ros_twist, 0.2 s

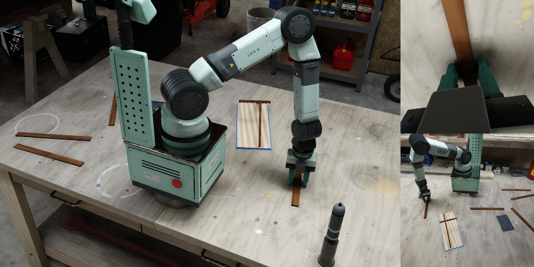R 196 -354 12, 0 0 -100, -21 98 0, 37. Camera -927 -554 1003, 72 37 -58, 45 -89 -1

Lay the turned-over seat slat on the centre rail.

twist: {linear: {x: -0.006, y: -0.001, z: 0.005}, angular: {x: 0.00, y: 0.00, z: 0.00}}
gripper: {position: 0.037}
